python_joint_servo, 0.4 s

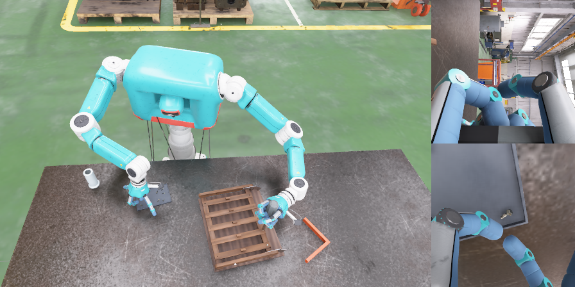R joints 81 20 -74 75 70 -87 101, 516 -38 27, 15 -9 -98, 85 -50 17, 6, tips 0 -10 111, 96 0 108, 0 10 111, -94 0 111. L joints 22 63 -8 77 -31 41 -38, 594 451 198, 77 -63 -1, 46 55 70, 0, tips 0 3 115, 6 0 78, 0 -11 77, -8 0 77. Torso joints 362. Base. Camera 1047 340 1105, -65 -8 -76, -18 98 4
right.servo_j([1.406, 0.350, -1.298, 1.313, 1.216, -1.513, 1.771])
right.gripper.move(0.006)
right.move_thumb(0.000, -0.010, 0.111)
right.move_index(0.096, 0.000, 0.108)
right.move_middle(0.000, 0.010, 0.111)
right.move_ring(-0.094, 0.000, 0.111)
left.servo_j([0.378, 1.102, -0.147, 1.339, -0.549, 0.719, -0.659])
left.gripper.move(0.000)
left.move_thumb(0.000, 0.003, 0.115)
left.move_index(0.006, 0.000, 0.078)
left.move_middle(0.000, -0.011, 0.077)
left.move_ring(-0.008, 0.000, 0.077)
torso.move(0.362)
base.move(0.000, 0.000, 0.000)

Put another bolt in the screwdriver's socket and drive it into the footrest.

right.servo_j([1.405, 0.351, -1.298, 1.314, 1.216, -1.513, 1.772])
right.gripper.move(0.007)
right.move_thumb(0.000, -0.009, 0.111)
right.move_ring(-0.097, 0.000, 0.108)
left.servo_j([0.384, 1.102, -0.156, 1.338, -0.555, 0.715, -0.655])
left.gripper.move(0.003)
left.move_index(0.001, 0.000, 0.018)
left.move_middle(0.001, -0.022, 0.016)
left.move_ring(-0.021, -0.001, 0.016)
